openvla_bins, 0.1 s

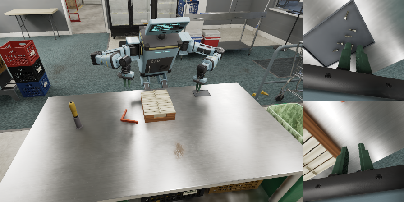R -193 -122 1407, -1 81 59, -97 -15 18, 22. L 432 -112 1633, 0 80 60, -76 -39 51, 12. Base. Camera 1681, 0 -80 -60

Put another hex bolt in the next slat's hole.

128 128 128 128 128 128 50 128 130 129 128 128 128 26 128 128 128
